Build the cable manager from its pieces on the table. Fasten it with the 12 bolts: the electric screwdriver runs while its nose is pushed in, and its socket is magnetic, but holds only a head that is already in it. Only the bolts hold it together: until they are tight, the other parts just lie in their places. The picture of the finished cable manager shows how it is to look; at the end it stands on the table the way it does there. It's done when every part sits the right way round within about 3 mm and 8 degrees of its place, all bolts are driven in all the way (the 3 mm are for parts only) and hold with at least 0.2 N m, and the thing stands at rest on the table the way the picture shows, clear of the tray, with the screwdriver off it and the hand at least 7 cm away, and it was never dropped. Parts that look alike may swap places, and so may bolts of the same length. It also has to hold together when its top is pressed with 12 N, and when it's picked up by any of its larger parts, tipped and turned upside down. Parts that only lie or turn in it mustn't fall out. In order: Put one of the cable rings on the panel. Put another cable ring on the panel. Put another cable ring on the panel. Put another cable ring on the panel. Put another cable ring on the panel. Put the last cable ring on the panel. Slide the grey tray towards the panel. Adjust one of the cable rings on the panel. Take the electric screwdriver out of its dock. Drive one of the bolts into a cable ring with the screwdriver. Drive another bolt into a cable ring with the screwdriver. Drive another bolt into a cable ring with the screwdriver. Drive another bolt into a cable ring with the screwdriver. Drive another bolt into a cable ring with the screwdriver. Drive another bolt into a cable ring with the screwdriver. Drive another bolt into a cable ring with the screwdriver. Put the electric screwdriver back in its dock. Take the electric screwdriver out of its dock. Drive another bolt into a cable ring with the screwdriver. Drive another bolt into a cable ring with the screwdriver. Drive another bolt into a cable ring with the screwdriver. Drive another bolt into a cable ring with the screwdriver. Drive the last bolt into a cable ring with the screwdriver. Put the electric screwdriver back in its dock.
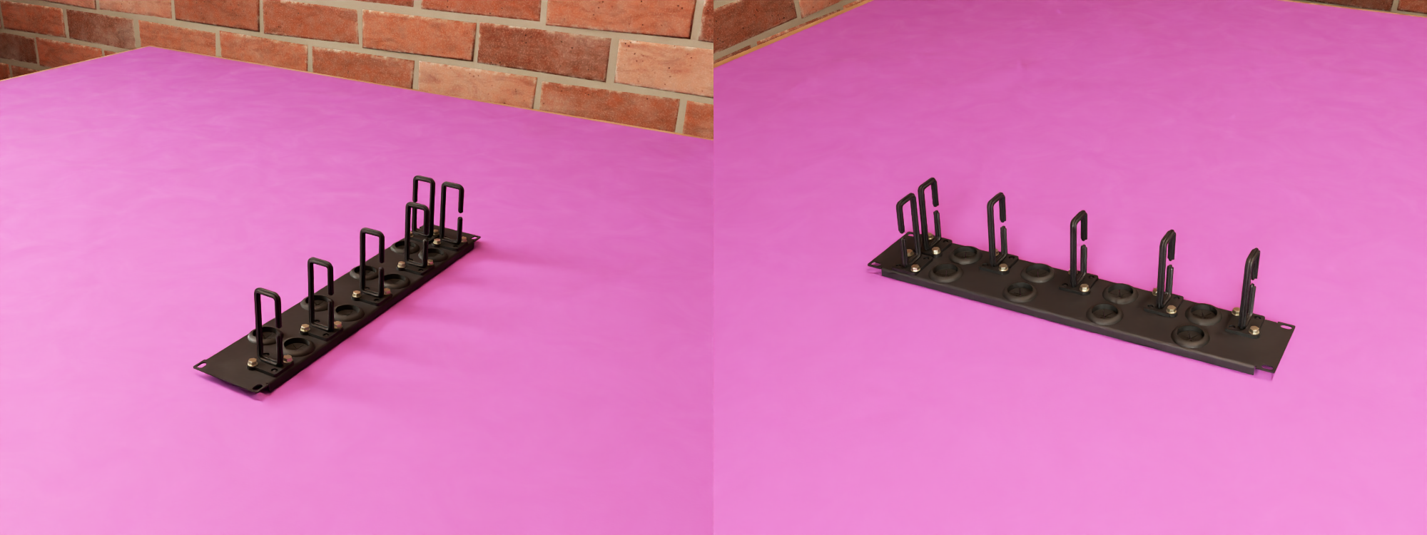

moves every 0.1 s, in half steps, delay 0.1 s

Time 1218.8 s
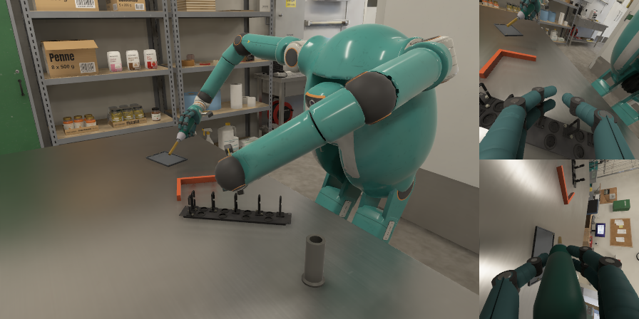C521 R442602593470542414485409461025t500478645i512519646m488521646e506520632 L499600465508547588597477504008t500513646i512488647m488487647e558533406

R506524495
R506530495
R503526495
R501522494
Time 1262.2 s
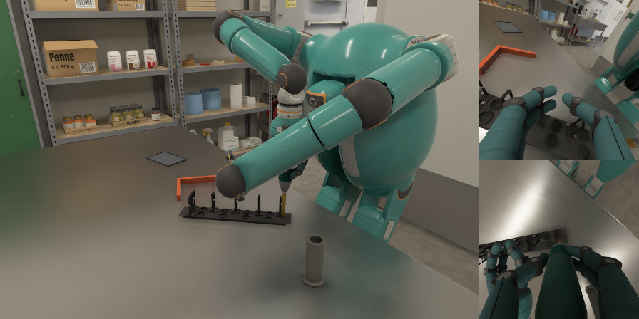C521 R528590457497600502595504468025t500478645i512519646m488522646e492503514 L499604466508547588597478503007t500513646i512488647m488489646e557537409

Lm500488503
hold
hold
Lm500488504
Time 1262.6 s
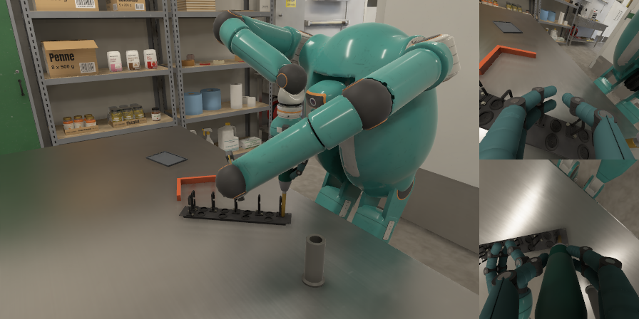C521 R528590457497600502595504468025t500478645i512519646m488522646e492503514 L499604466508547588597478503007t500513646i512488647m488489646e557537409

hold
Lm500487504
hold
hold
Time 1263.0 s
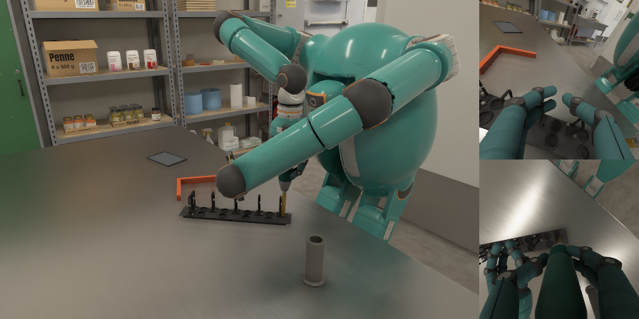C521 R528590457497600502595504468025t500478645i512519646m488522646e492503514 L499604466508547588597478503008t500513646i512488647m488489646e557537409

R498508501
R498506501
R500502500
R500498500 Lm500487504
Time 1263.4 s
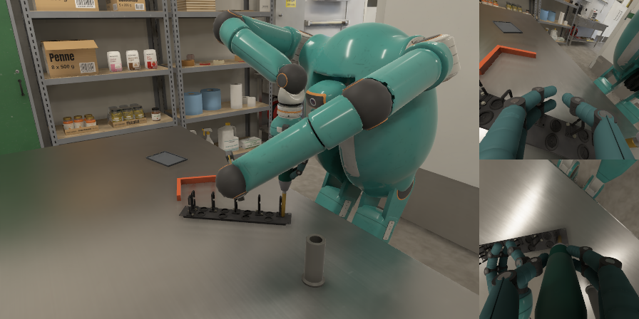C521 R528589457497600502595504468025t500478645i512519646m488522646e492503514 L499604466508547588597478503008t500513646i512488647m488489646e557537409

R498498501
R498498501
hold
hold
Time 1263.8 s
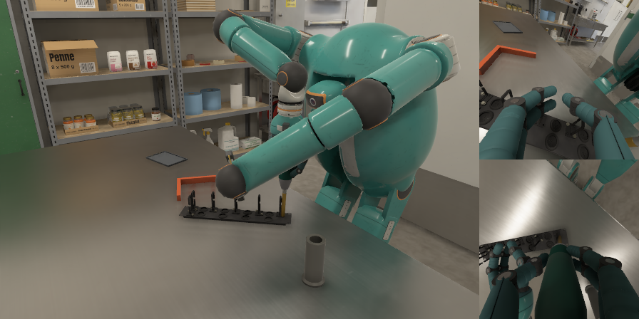C521 R528588457497600502595504468025t500478645i512519646m488522646e492502514 L499604466508547588597478503008t500513646i512488647m488489647e557537408

hold
Lm500486504
hold
hold
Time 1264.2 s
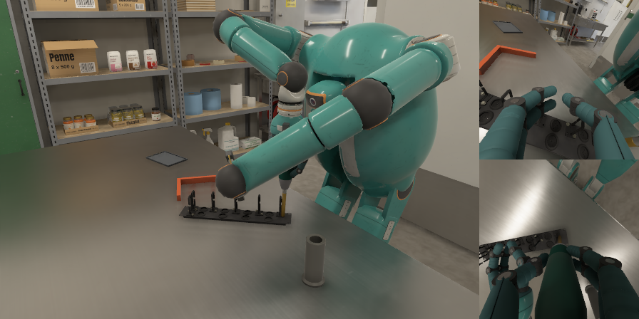C521 R528588457496600502595504468025t500478645i512519646m488522646e492502514 L500604466508547588597478503008t500513646i512488647m488488647e557536408

hold
hold
hold
Lm500486503
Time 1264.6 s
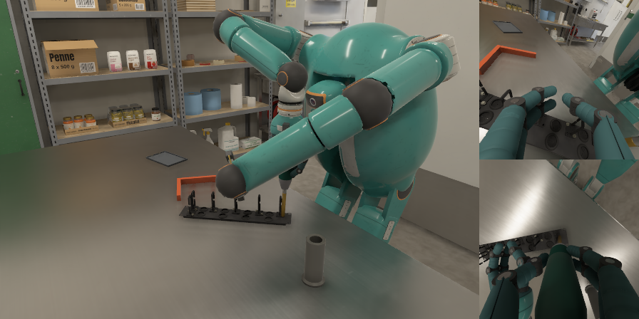C521 R528588457497600502595504468025t500478645i512519646m488522646e493502514 L500604466508547588597477503008t500513646i512488647m488488647e557536408

hold
hold
hold
hold
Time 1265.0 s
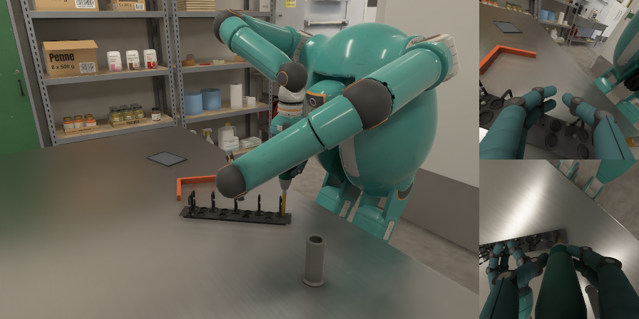C521 R528588457497600502595504468025t500478645i512519646m488522646e493502514 L499604466508547588597477503008t500513646i512488647m488488647e557536408

hold
hold
hold
hold
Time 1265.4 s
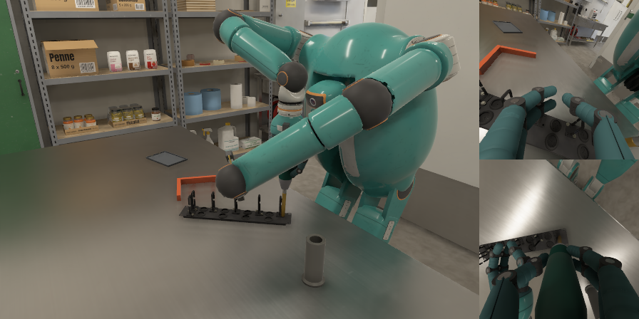C521 R528588457497600502595504468025t500478645i512519646m488522646e493502514 L499604466508547588597477503008t500513646i512488647m488488647e557537409

hold
hold
hold
hold
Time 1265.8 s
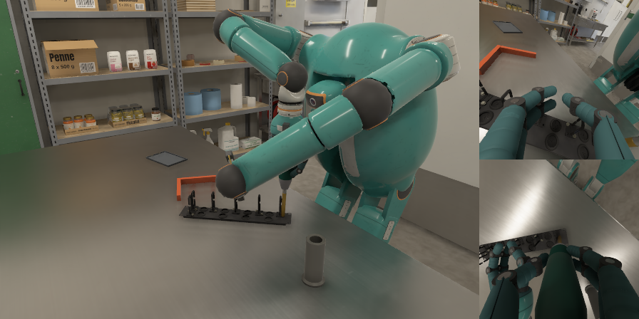C521 R528588457497600502595504468025t500478645i512519646m488522646e493502514 L499604466508547588597478503008t500513646i512488647m488488647e557537409

hold
Lm500485503
hold
hold
